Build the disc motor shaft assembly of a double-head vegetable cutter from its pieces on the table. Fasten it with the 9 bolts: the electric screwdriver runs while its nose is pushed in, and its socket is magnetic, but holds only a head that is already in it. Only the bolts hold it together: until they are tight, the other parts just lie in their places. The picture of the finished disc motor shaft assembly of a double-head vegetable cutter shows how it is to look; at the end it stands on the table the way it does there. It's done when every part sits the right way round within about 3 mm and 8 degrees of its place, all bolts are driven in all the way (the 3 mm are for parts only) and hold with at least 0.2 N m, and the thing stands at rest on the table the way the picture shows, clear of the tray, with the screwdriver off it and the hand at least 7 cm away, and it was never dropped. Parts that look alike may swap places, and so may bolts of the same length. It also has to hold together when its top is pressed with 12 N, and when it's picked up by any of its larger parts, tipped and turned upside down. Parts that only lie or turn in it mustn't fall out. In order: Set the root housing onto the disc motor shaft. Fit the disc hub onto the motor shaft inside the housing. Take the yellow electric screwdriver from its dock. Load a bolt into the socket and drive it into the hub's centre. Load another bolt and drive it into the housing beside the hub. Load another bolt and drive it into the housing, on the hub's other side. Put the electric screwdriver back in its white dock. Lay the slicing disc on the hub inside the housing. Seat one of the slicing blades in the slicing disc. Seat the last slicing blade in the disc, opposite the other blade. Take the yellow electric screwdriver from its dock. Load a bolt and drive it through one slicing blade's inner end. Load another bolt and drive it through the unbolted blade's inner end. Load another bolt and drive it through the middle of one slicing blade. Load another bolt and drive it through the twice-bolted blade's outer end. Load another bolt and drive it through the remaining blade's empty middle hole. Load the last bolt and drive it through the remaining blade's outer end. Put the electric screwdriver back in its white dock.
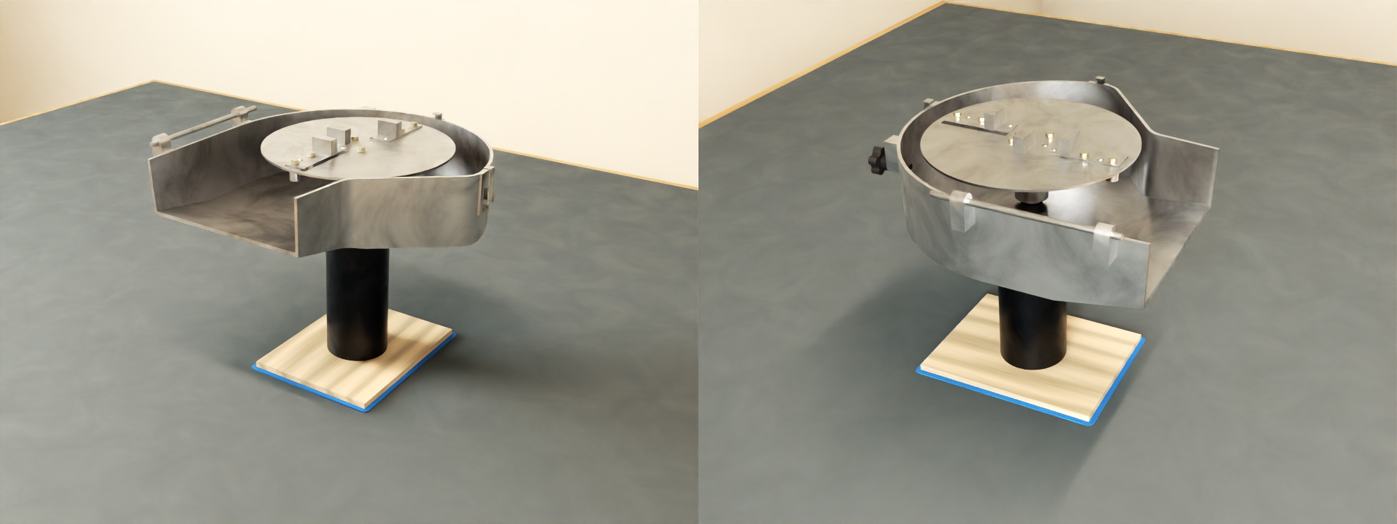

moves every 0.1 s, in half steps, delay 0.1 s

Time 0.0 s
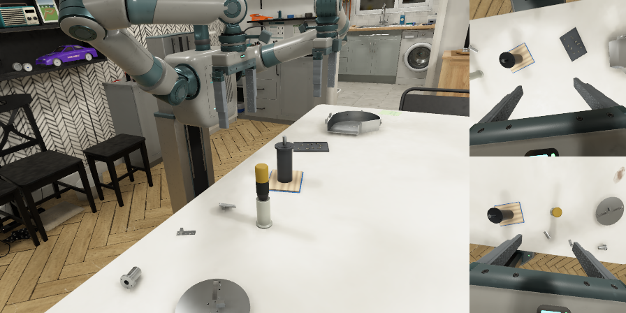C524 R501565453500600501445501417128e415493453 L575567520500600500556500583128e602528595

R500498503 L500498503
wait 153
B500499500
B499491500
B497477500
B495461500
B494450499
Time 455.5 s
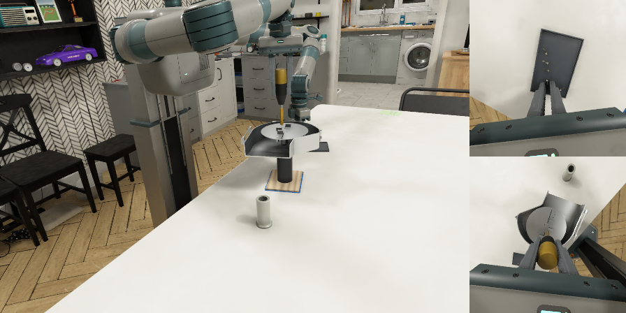C524 R536562501500600500401500511036e488504432 L564638571500600500518500402012e587534644

R494500502
R493498500 L497502500
R493498498
hold
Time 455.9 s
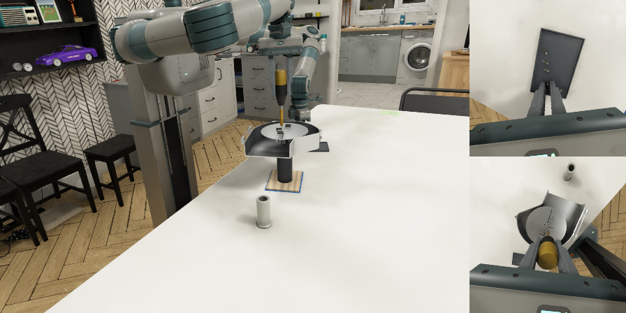C524 R536563502500600500401500511036e489505432 L564639571500600500518500402012e587534644

R498498497
R502498499
R501498502
hold
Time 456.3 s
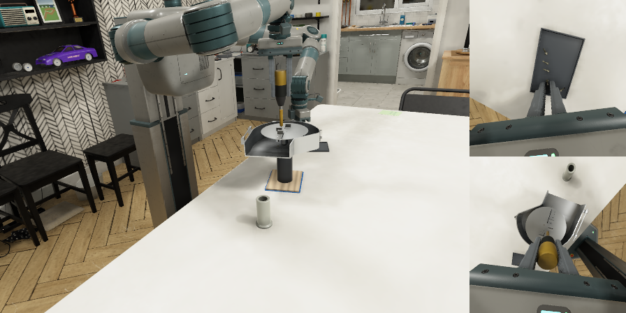C524 R536563501500600500401500511036e488505431 L564639571500600500518500402012e587534644

R496498501
hold
R494500499
hold
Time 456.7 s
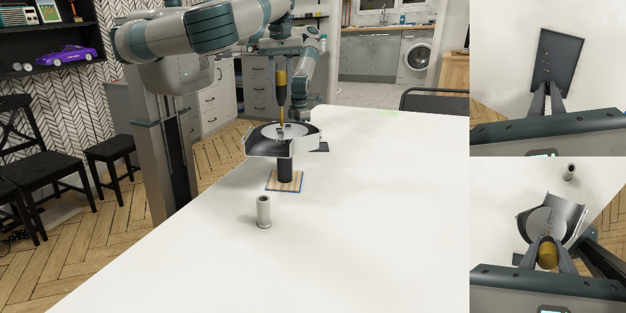C524 R536563501500600500401500511036e489505432 L564639571500600500518500402012e587534644

hold
hold
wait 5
L497500500500500500488
R496498501
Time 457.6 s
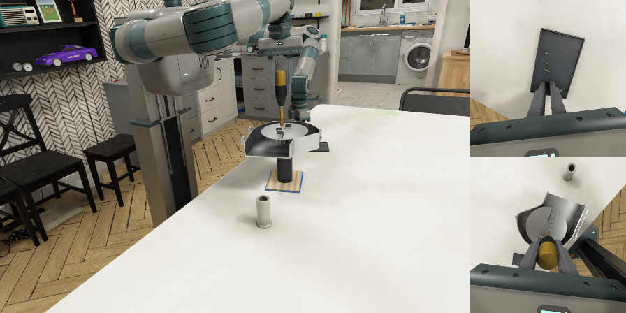C524 R536563501501600500401501511036e488505431 L564639571500600500518500402012e587535644

hold
R494496499
hold
R496498498
L497494500
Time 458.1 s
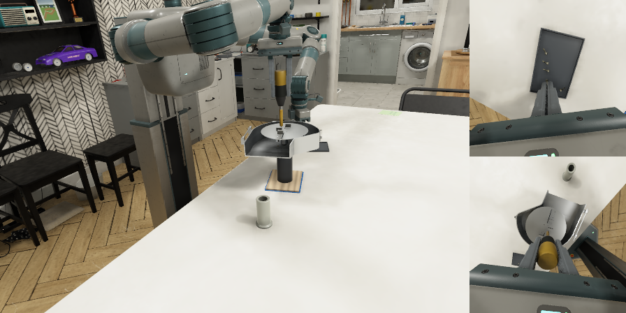C524 R535563501500600500401500511036e488505431 L564639571500600500518500402002e587535644

R502498499 L497484500
R501498502 L497470500498504501500
R500498503 L498458497494514505500
R495498504 L495456494487528510500e495466529
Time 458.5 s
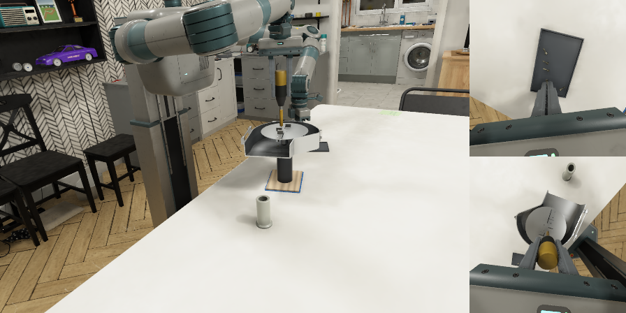C524 R536563501500600501401500511036e489505431 L564637571500600500518500402002e587534644

R494498502 L496458491481542515500
R493498500 L493462488477552515500
R495498496 L495464486471556515500
R498498497 L493464485468556514500
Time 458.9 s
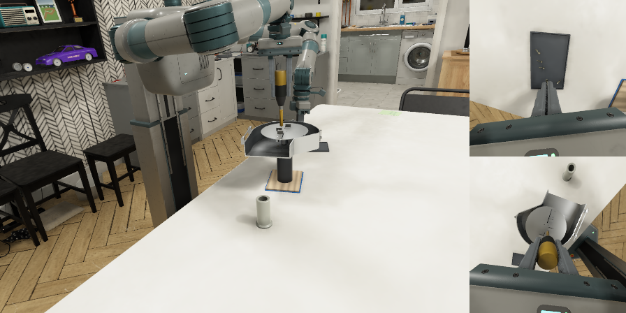C524 R536563502501600500401501511036e489505432 L564630570492599492498492400002e585528651

R500498497 L493464485467556513500
R500498500 L492464483464556512500
R498498501 L492464483462556509500
L494464482460556508500e484490535
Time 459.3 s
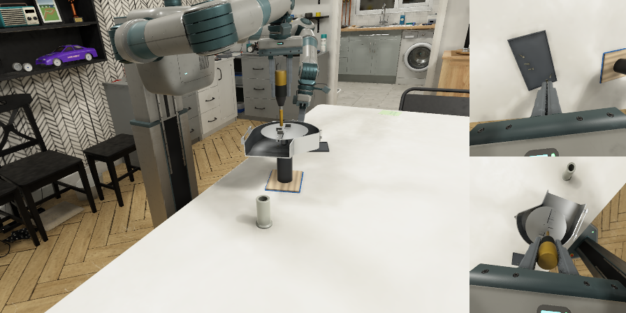C524 R536563502500600501401500511036e488505431 L563625567480596479469473409002e582526659

R496498501 L493464485458554504500
R494500499 L495464484457554503500
R496502498 L494462482456552501500
L494462482454550500500
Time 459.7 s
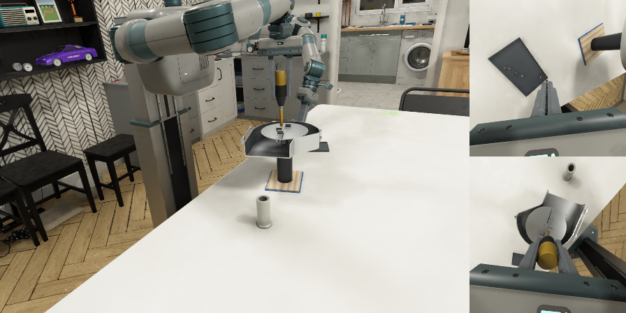C524 R536563502500600500401500511036e489505432 L562619565468588466445453431002e579525665

L494462482453550498500
L497462482452548496500
L494462482449546496500
L495462481447544493500
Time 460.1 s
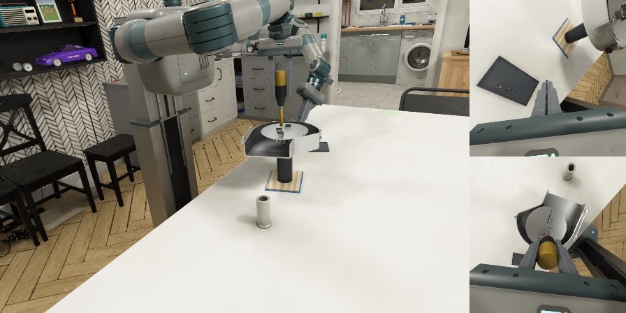C524 R536563502500600500401500511036e488505431 L562613562457578455429440463002e576526669

L495462481446542491500
L495462481444540490500
L497462482444538490500
L497460482443536488500
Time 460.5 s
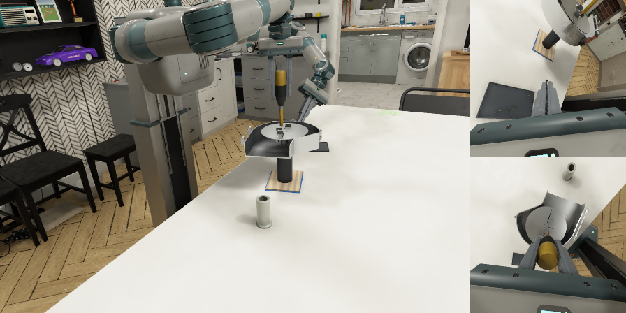C524 R536563502500600500401500511036e488505431 L561608559448565445422437499002e574530671

L497460482442532487500
L497460482440530488500
L498460484439528486500
L498460484438526485500
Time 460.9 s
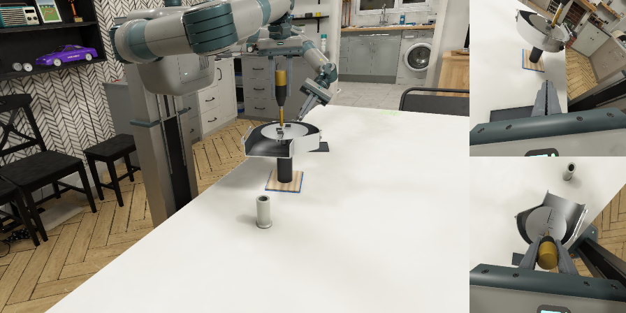C524 R536563502500600501401500511036e488505431 L561601556440550437421448533002e573534672

L498460484438524482500e500530490
L498460484438520482500
L498460484437518483500
L497462487439514483500
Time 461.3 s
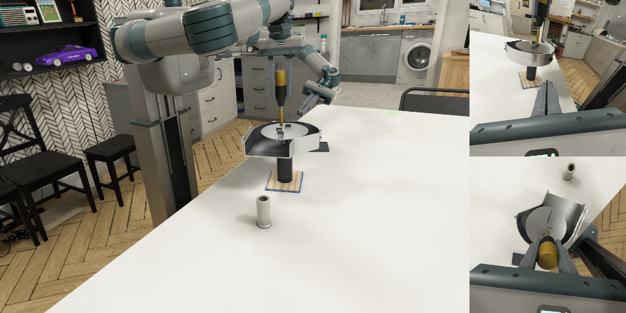C524 R536564502500600501401500511036e488505431 L561595554435533432424471559002e573539671

L497468490449510486500
L497476492464506490500
L496484495480504493500
hold
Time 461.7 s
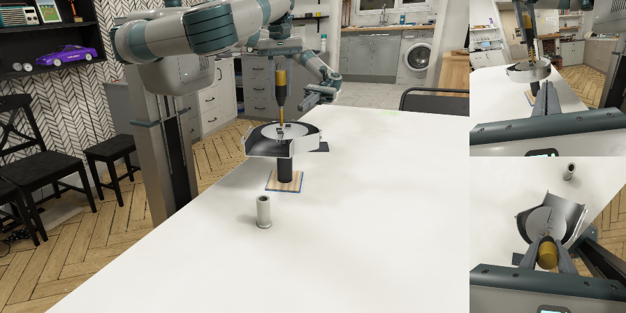C524 R536563502500600501401500511036e488505431 L561590552432518429427497568002e572544670

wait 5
R497500500
R496498498
R496498495
R498498497
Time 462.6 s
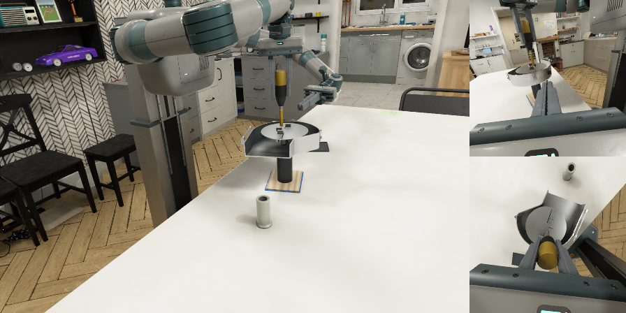C524 R536563502500600501401500511036e488505431 L561589552432516429428500569002e572545670

R499500498
R498500501
R498500504
R495500504
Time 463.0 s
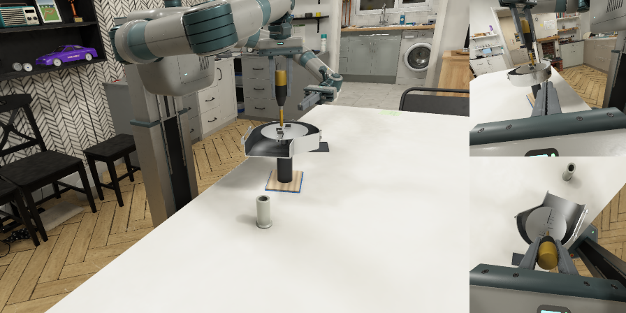C524 R536563501500600500401500511036e488505431 L561589552432516429428500569002e572545670

R493500500
R493500498
R496500495
hold
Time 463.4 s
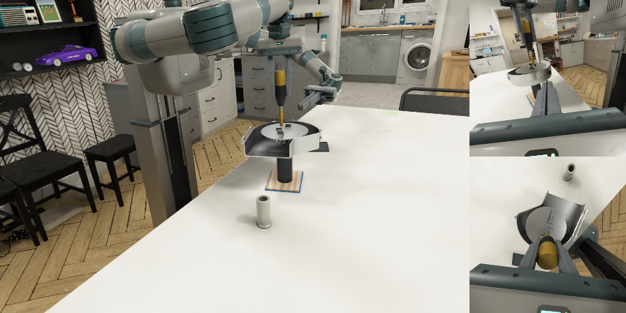C524 R536563501501600500401501511036e488505431 L561589552432516429428500569002e572545670

R500500500
hold
R498500504
R495500504
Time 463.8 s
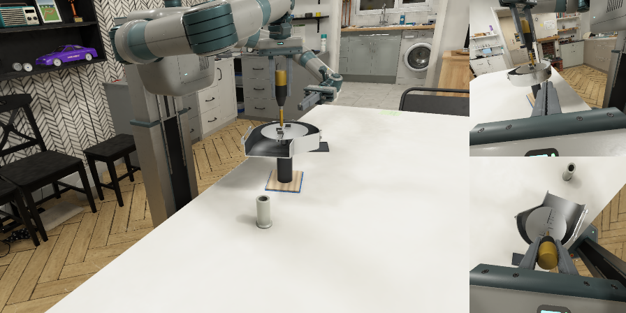C524 R536563501500600500401500511036e488505431 L561589552432516429428500569002e572545670

R493500500
R494500499
R496500495
R498500497
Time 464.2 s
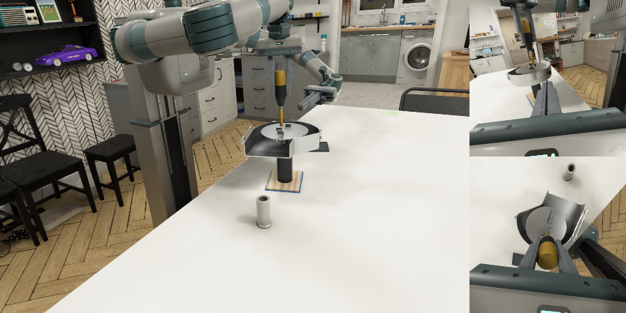C524 R536563501501600500401501511036e488505431 L561589552432516429428500569002e572545670

R500500500
hold
R498500501
R496502501
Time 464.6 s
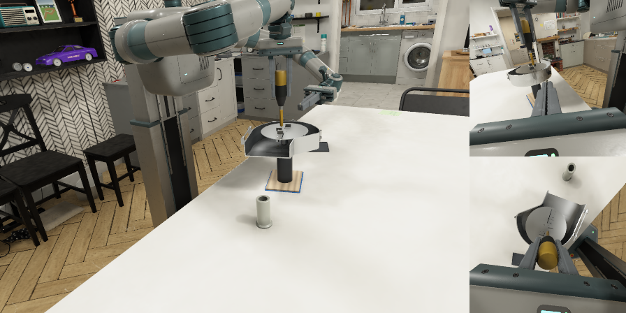C524 R536563501500600500401500511036e488505431 L561589552432516429428500569002e572545670

R496504501
hold
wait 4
R497502500
hold
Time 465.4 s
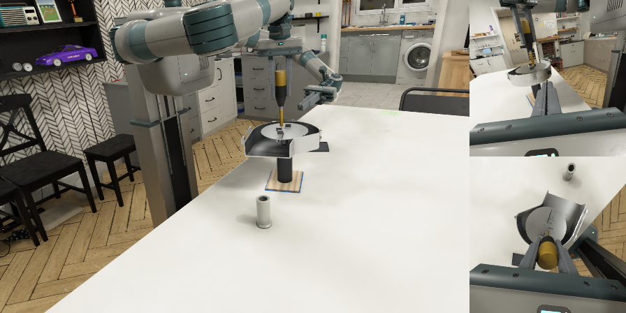C524 R536564501500600500401500511036e488505431 L561589552432516429428500569002e572545670

R497500500
R497496500
R497496502
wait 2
R494498499
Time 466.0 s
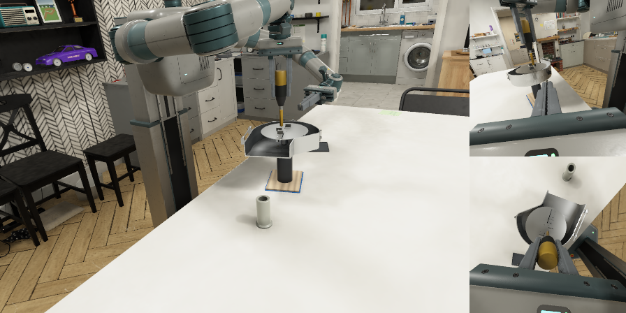C524 R536563502500600500401500511036e489505432 L561589552432516429428500569002e572545670

R495498496
R496498495
R500498497
R501498502
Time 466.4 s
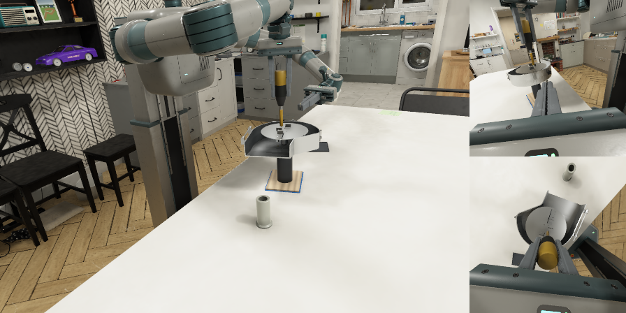C524 R536563501501600501401501511036e488505431 L561589552432516429428500569002e572545670

R500498503
R496498505
R494500502
R492498499
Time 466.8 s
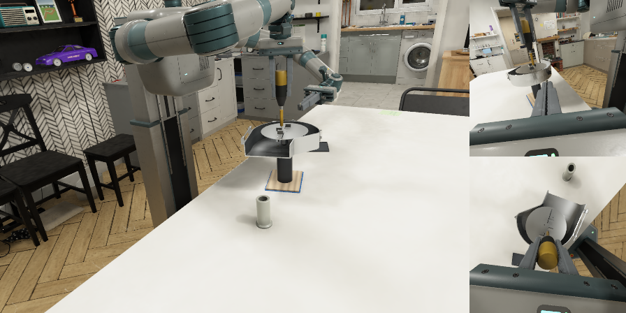C524 R536563502500600500401500511036e489505432 L561589552432516429428500569002e572545670

R493498498
R496498495
R500500497
R502500499
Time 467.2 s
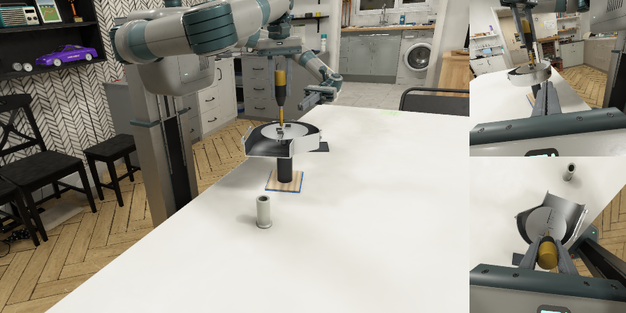C524 R536563501501600500401501511036e488505431 L561589552432516429428500569002e572545670

R500500503
R498500504
R494500502
R493500500
